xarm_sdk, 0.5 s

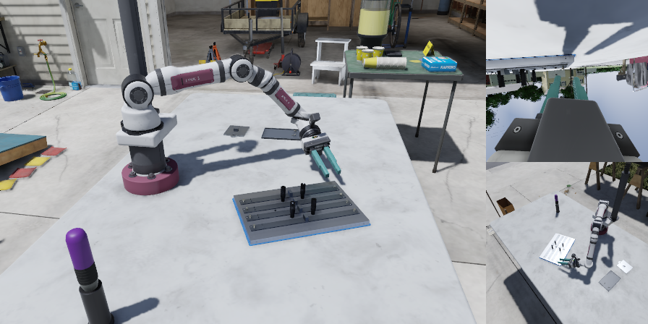R 547 54 811, 44 -83 -34, 90 41 16, 25. Camera 501 -946 1355, -19 87 -46, 98 20 -3
arm.set_servo_cartesian([547.0, 54.5, 811.0, 155.5, 67.9, 91.7])
arm.set_gripper_position(265)

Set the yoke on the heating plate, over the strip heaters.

arm.set_servo_cartesian([502.9, 162.7, 825.8, 134.6, 36.2, 69.8])
arm.set_gripper_position(297)
